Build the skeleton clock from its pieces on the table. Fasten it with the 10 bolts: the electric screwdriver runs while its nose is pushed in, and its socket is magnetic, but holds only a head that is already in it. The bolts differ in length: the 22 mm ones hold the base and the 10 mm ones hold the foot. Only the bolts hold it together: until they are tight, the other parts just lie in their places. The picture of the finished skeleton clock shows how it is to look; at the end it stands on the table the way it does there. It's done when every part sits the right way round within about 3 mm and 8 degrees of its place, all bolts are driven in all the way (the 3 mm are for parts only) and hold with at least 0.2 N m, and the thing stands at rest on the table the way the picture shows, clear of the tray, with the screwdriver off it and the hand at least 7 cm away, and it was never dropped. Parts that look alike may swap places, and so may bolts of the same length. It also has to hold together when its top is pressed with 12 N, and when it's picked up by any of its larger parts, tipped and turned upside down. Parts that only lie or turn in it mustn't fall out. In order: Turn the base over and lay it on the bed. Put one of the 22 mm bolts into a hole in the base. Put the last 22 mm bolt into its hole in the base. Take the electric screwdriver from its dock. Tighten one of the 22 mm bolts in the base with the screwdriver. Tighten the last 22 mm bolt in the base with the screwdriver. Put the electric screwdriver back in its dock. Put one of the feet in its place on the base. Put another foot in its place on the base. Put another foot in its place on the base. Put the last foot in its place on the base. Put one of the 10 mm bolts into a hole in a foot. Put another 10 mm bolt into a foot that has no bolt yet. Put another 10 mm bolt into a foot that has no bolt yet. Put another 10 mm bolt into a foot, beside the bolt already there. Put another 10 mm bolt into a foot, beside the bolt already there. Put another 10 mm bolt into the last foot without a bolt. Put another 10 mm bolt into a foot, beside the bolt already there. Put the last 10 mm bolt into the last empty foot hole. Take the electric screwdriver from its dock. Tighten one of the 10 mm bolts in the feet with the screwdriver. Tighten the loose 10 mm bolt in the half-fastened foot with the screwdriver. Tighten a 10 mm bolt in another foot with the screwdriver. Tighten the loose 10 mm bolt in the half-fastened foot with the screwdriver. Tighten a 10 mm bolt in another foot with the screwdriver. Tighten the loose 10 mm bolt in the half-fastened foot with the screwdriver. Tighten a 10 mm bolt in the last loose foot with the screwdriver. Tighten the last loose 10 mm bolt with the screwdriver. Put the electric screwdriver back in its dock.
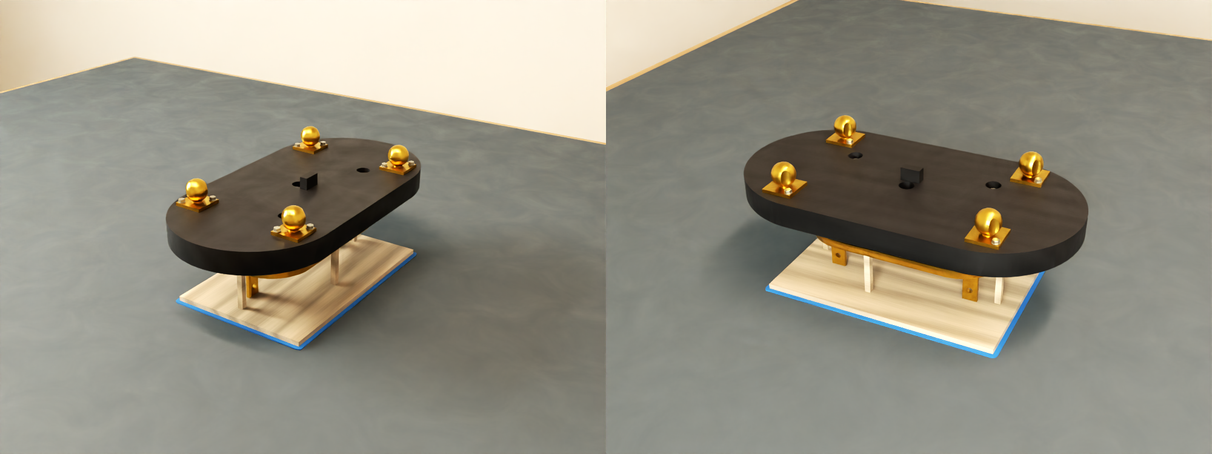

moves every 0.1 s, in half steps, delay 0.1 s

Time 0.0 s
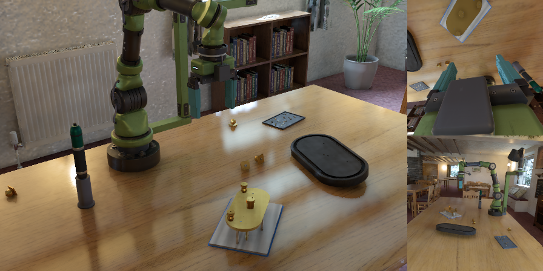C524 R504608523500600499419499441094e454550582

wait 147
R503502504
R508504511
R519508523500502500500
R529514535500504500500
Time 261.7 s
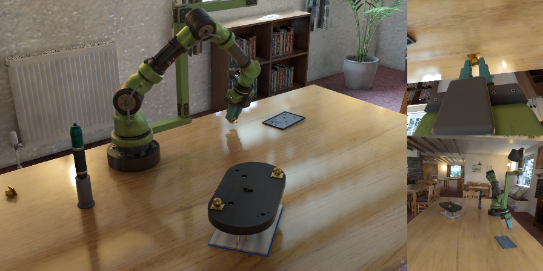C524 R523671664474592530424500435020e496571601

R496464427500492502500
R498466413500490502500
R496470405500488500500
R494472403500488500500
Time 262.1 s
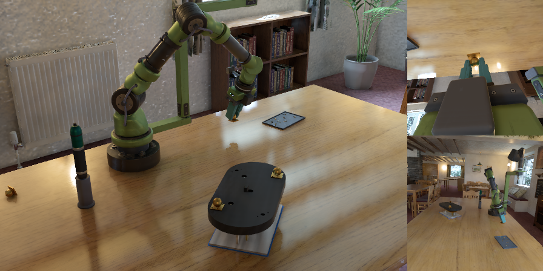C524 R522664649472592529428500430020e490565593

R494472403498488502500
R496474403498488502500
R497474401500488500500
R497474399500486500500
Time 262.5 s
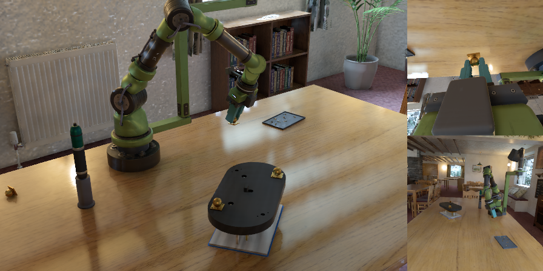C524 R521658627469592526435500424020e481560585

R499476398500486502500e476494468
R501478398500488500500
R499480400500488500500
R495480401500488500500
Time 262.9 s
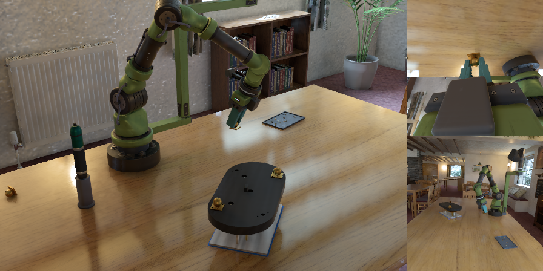C524 R521652605467591524442500418020e475558579

R495482399500488502500
R493484400498488502500
R493486398498486500500
R495486397500486500500
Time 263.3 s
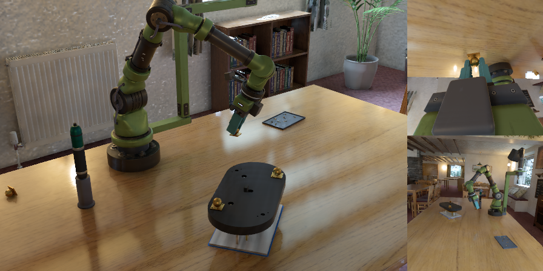C524 R519648583464591520450500413020e472558574

R496488397500488500500
R496490397500488500500
R496494397500488500500
R495496399500488500500
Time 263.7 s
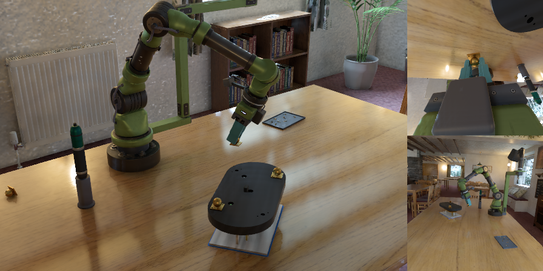C524 R518645560463591517459500409020e471561567

R494500407500488500500
R493504420500490500500
R494510438498492502500
R498514458498494500500
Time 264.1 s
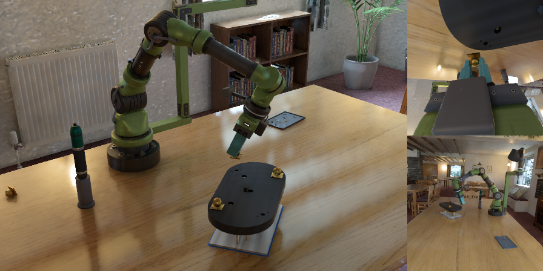C524 R517645539461591514467501406020e473566560

R499516476
R500516488
R503512495500500500500
R502508500
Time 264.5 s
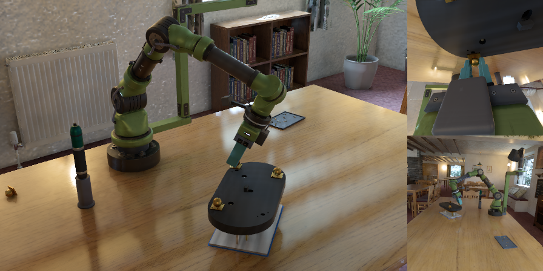C524 R517648533460591513469500405020e474568557

hold
R500502500
hold
hold
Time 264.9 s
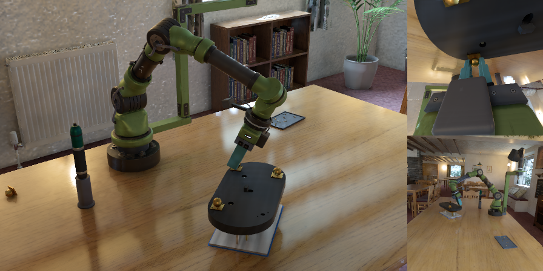C524 R517650532460591513469500405020e475569557

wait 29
R500500502502500500500
R500502502504500501500e498506490
R500504502504500501500
R500506502504500499500
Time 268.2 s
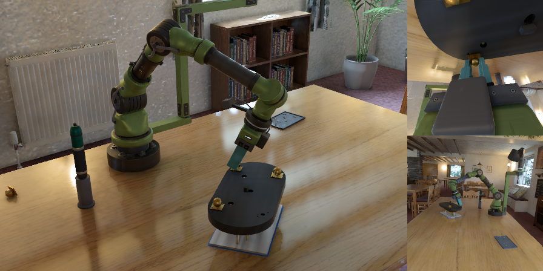C524 R517650533460590514469501405020e475570556

R500504502
R500504502
hold
hold
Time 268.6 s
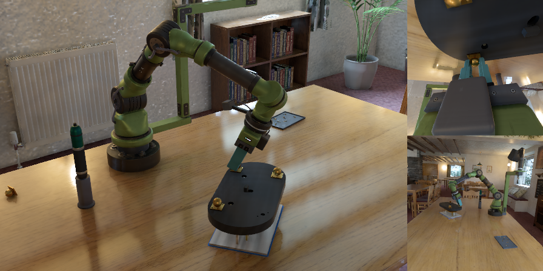C524 R517651533460590516469503405020e475570555

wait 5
R500502498500502500516
hold
hold
hold
R500500500
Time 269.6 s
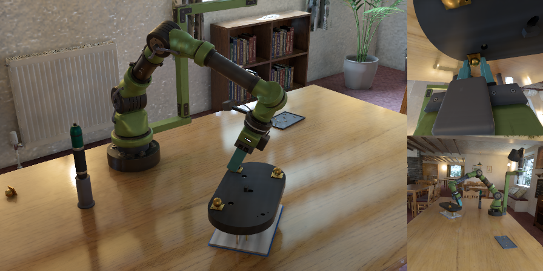C524 R517651533461590516468503405033e475571555

hold
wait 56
R500498500
R500496500
R500492500
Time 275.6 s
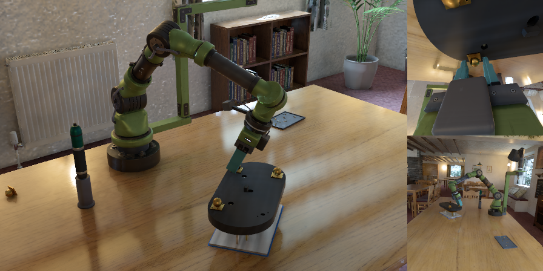C524 R517651533461590516468503405036e475571555

R498486502
R498482498
R495478493500502500500
R485474485500506500509
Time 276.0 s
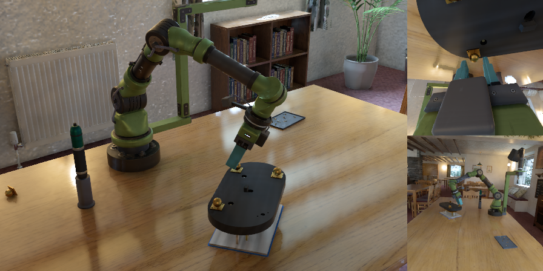C524 R517648533460590516468503405036e474569556

R473476477500510498500
R461480465499516496500
R448482453497520496500
R435484447497524496500
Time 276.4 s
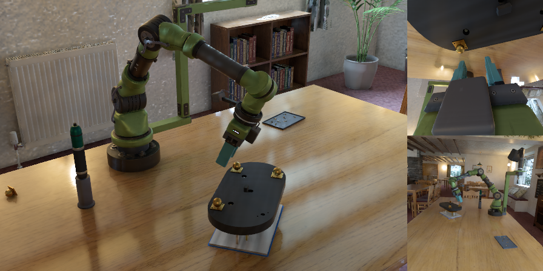C524 R510643526464591519459503409045e469567556

R427484447497528494500
R421488448495528495500
R417492451495528495500
R416494455495528495500
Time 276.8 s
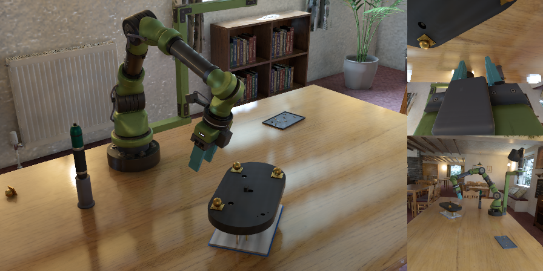C524 R493640515472593523441502419045e460563556

R414496457495528497500
R411498462495530497500
R408502469495530497500e454492503
R408504475493528497500
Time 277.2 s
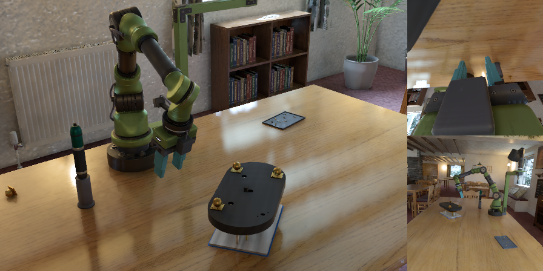C524 R473639506481595525425502434045e451561556

R406506479493528497500
R405510484493530497500
R402512490493530497500
R402512497493528497500
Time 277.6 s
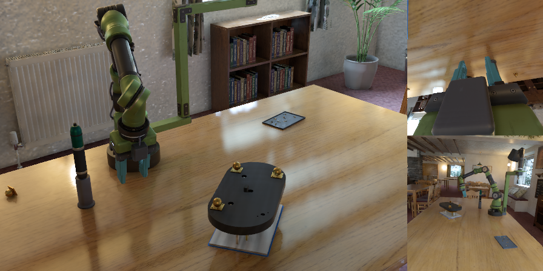C524 R452641502489597524412501453045e442559558

R402512500494528499500
R403512506494530499500
R402512511494530499500
R403514517494528499500
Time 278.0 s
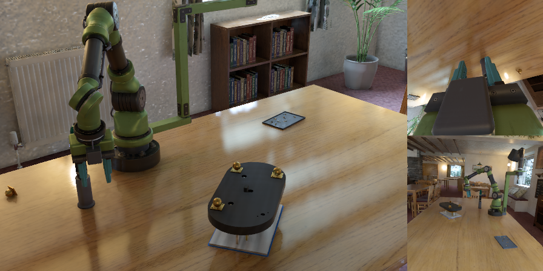C524 R431644503495598521404501473045e435557562

R408516522494528499500
R409518526494530501500e486496511
R410520528494530501500e495498507
R413522533492528502500
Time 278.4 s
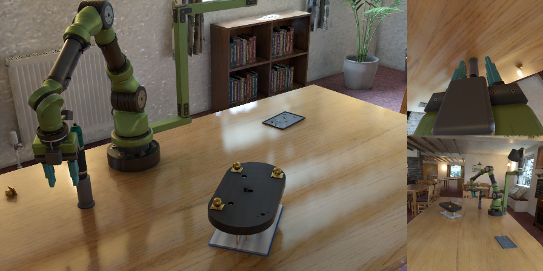C524 R410648508500599517400501496045e430556564

R414522541492528502500e493498507
R417524546494528501500e498500502
R420528550494528503500e495502497
R423534556494530503500e491504496
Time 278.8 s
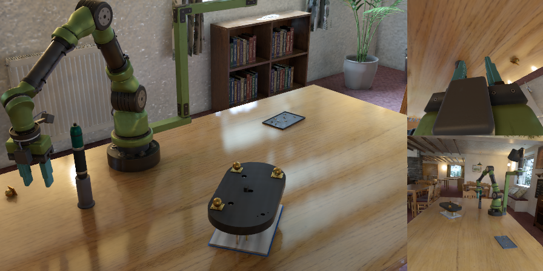C524 R391653517502599511401500517045e429556565

R427536557494530503500e488506492
R428536559494528503500e487510486
R430538562494528503500e486514480
R435540565494528503500e487518474
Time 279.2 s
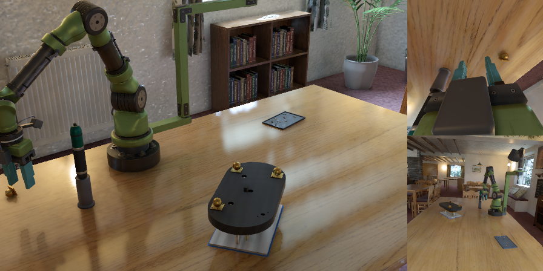C524 R375661530503600506408500539045e426558563

R441538564495526505500e483520475
R450536558495522505500e481520475
R460532548496518503500e485522474
R474524535498514502500e490520478
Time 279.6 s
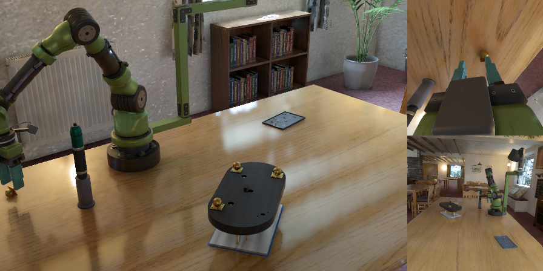C524 R363669544501600502417500555045e422562558

R484514523498510502500
R490508514e498506492
hold
hold
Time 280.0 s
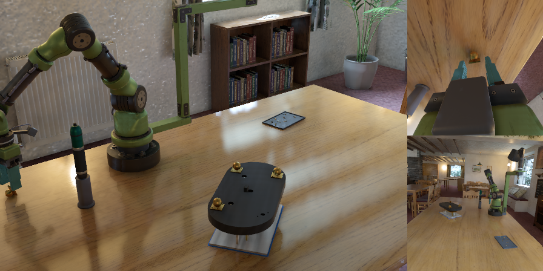C524 R360672548500600501420500560045e420565554

hold
hold
R500500500500502500500
hold
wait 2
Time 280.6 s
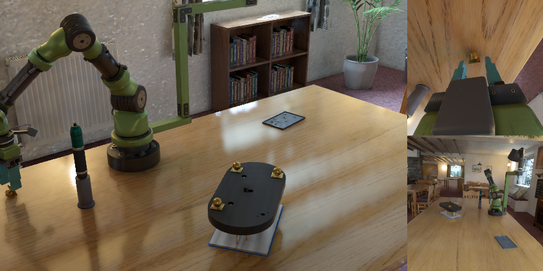C524 R360672548500600501421499561045e420565554

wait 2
R500504500
R500508500e500508490
R500516500
R502522500e497516482
R502522500
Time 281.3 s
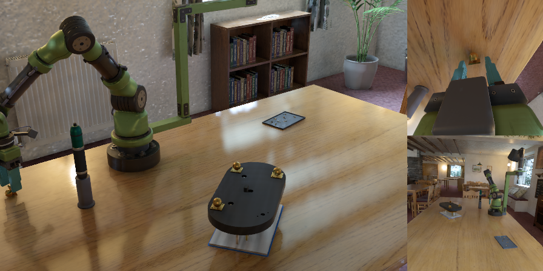C524 R360674548500600501421499561045e419567552

R502518500
R500512500
R500508500
hold
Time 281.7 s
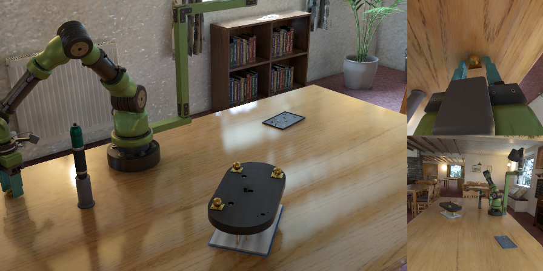C524 R360678548500600501421500561045e418569550

R500502500
R500500500500500500460
R500500500500500500460
R500500500500500500460
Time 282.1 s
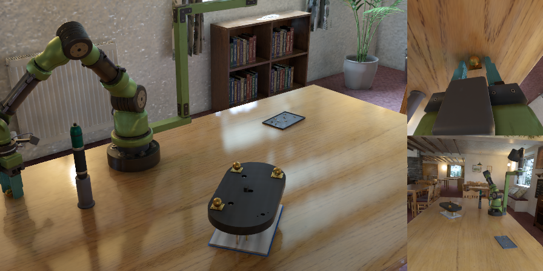C524 R360679548500600501420499561045e418569550

hold
R500500500500500500469
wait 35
R500498500
R500494500
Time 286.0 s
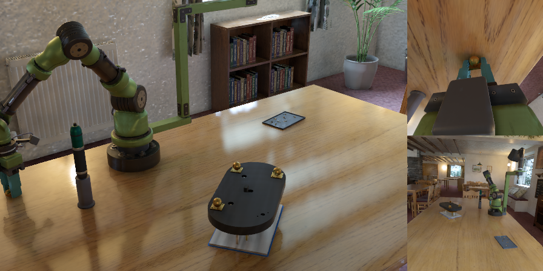C524 R360679548500600501421500561027e418569550

R500488498
R501484496
R504476489500498500500
R510466480
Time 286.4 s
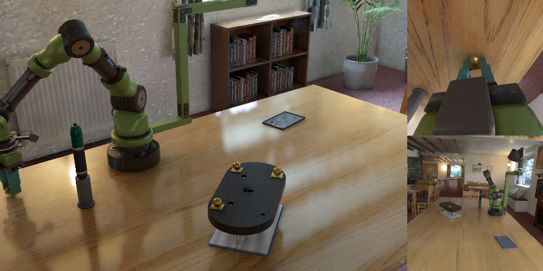C524 R361676548500600501420499561027e419568550

R519458470500498500500
R528452456
R536446446500496500500
R546444440
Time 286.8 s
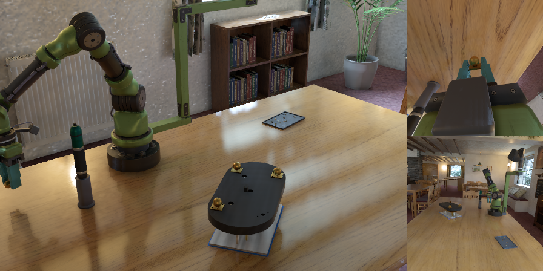C524 R365666540500600501419499559027e426564553

R551444437500496500500e551484511
R555448435500496498500
R559452434500496498500
R563454435500496500500
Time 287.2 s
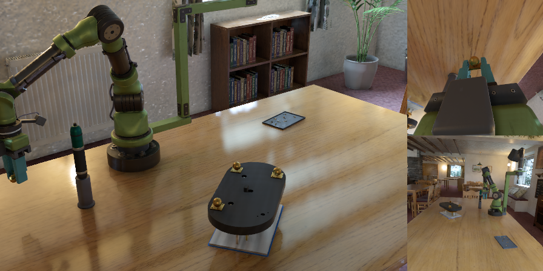C524 R377654526500600501418500557027e437561556

R570456440500494500500
R575456443
R577460446500496498500
R580466450500494498500
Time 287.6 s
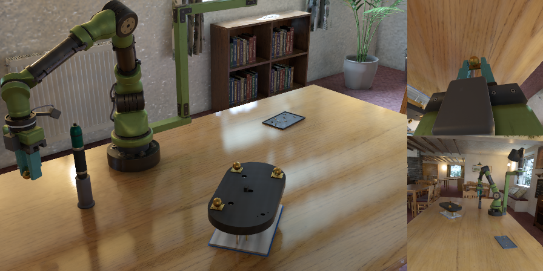C524 R392644512499600501416499554027e446558560

R583472454500494500500e537498511
R588476459500496500500
R593478464500496500500
R593476466500496500500
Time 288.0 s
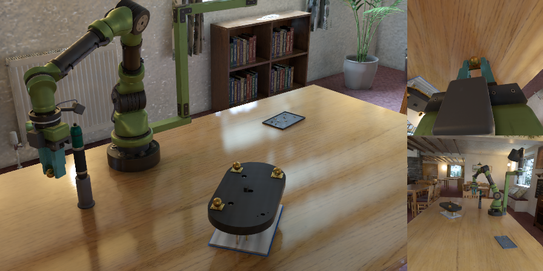C524 R411638503499600500414499551027e453557563

R596478469500496498500
R597482473500494498500
R598484479500494500500
R601488487500496500500
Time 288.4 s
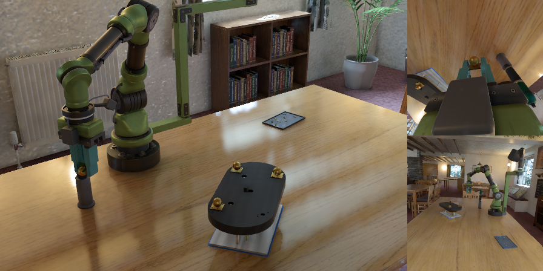C524 R433634496499600500412499547027e459557566

R600490493500496500500e533504514
R599490495500494500500
R600490501
R601490507500496498500
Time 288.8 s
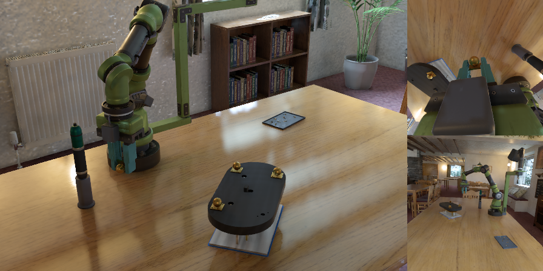C524 R455631495499600500410499544027e466558569

R602494513500494498500
R601500517500494500500
R596504524502496500500
R594504531502496500500e531506523
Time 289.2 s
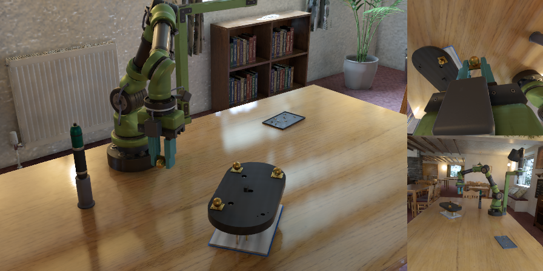C524 R477630498499600500409499541027e472559573

R594508535500496500500
R593512539500496500500
R590516544500496498500
R589518548500494498500
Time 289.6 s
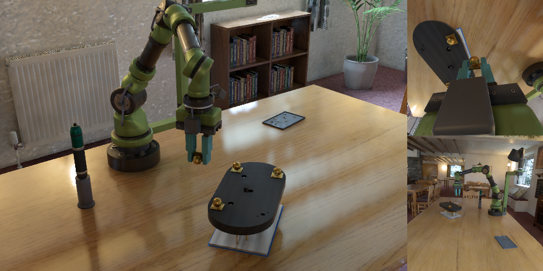C524 R498633506499600500408499538027e478560579

R583520551
R580522556500496500500
R574528559500496500500e526512532
R571534562500496500500
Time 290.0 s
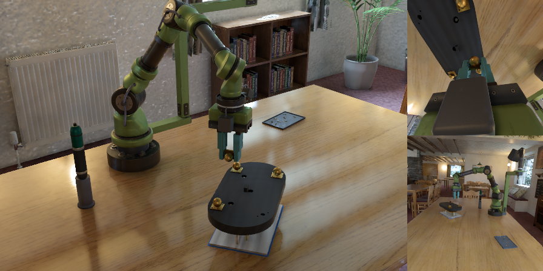C524 R516637518499600500406500535027e483561585

R566536559500496500500
R557538554502496500500
R545536544
R531534533500498498500
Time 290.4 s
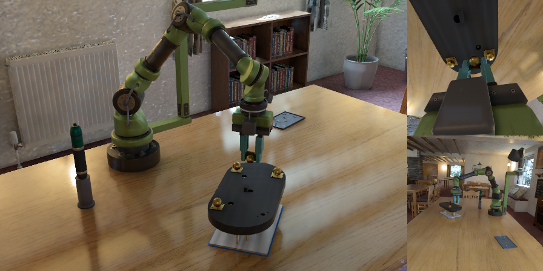C524 R530646530499600500405499532027e489564591

R518528519
R510524508e503502493
R505518503
R500510502
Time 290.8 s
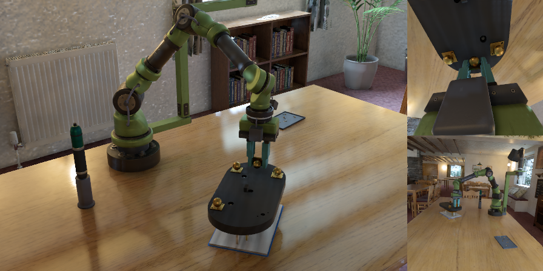C524 R534652534500600500405500532027e491566592

R500506500
R500504500500500500518
hold
hold
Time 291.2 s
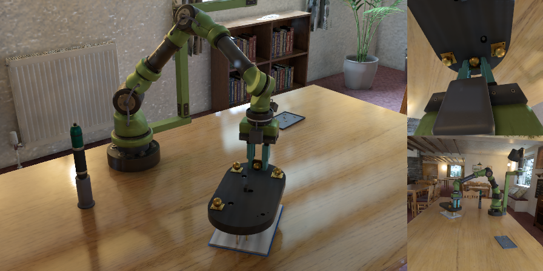C524 R534653534500600500405500532027e491566592

hold
hold
hold
hold
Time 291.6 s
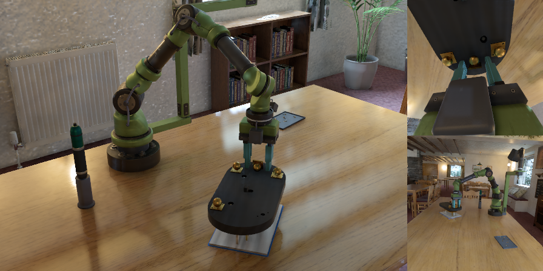C524 R534653534500600500405500532045e491566592

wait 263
R500496500
R500490500500498502500
R500484498
R500482498498492500500
R500478498496484499500
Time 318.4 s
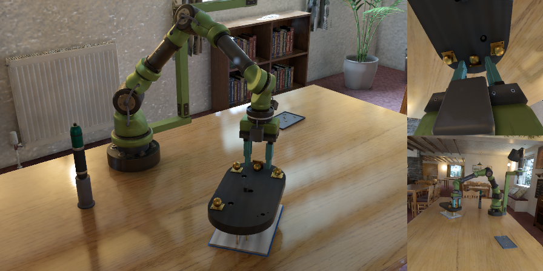C524 R534651534499600500405499531045e491566592

R500478500494472501500
R500478500492462502500
R500480500488454500500
R500482498488446500500
